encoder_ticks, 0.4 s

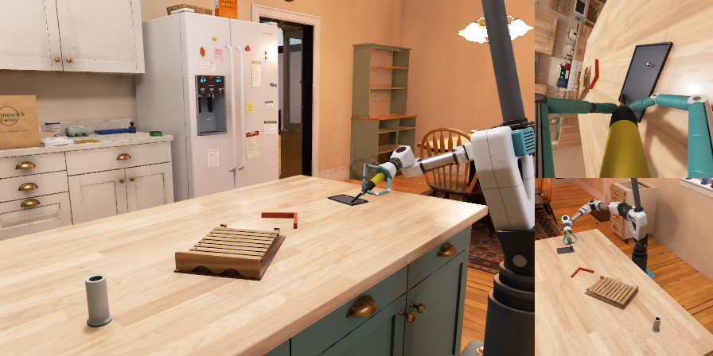R joints 87 70 -94 87 -25 54 -84, 647 -209 34, 20 86 -47, -30 -40 -86, 19, tips 0 -17 166, 15 7 166, -13 7 166. Torso joints 169. Base. Camera -230 1257 446, 68 -70 -20, -72 -69 -1
3042,2848,976,3038,1758,2661,1090,19,0,-17,166,15,7,166,-13,7,166,169,0,0,2048

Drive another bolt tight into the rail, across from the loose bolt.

3048,2854,969,3041,1760,2658,1144,5,0,5,151,-10,-11,144,6,-5,151,169,0,0,2048
